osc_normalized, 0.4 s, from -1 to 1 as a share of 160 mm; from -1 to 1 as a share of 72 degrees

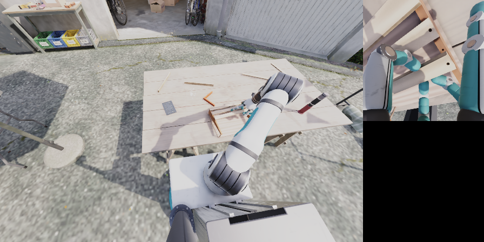R 535 -422 836, 10 12 -99, -99 -13 -11, 26, tips 0 -21 132, 100 -33 140, 12 17 131, -12 17 132, -96 -31 142. Base. Head -8 58. Camera 10 174 1655, 52 -7 -85, -14 -99 0

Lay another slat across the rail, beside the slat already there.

[0.054, 0.000, -0.009, -0.006, 0.003, -0.006, 0.86, 0.000, 0.000, 0.000, 0.000, 0.000, 0.000, 0.006, 0.002, 0.001, -0.001, -0.007, -0.001, 0.028, 0.006, 0.006, 0.000, 0.000, 0.000, 0.000, 0.000]
